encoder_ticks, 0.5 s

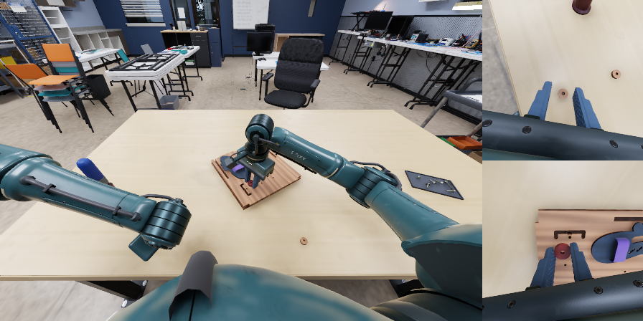R joints 56 31 -55 105 -118 107 -63, 453 -126 75, 6 4 -100, 84 54 7, 24. L joints 98 23 -120 133 65 -99 160, 342 163 64, 38 42 -82, 74 -67 0, 34. Torso joints 315. Base. Head -12 42. Camera 111 -17 490, 73 -16 -67, -21 -98 0
2684,2397,1420,3237,711,3264,1327,24,3167,2312,686,3563,2789,926,3874,34,315,0,0,2048,1911,2523

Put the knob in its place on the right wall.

2739,2375,1315,3162,745,3218,1339,0,3166,2312,685,3563,2788,927,3874,34,316,0,0,2048,1911,2523
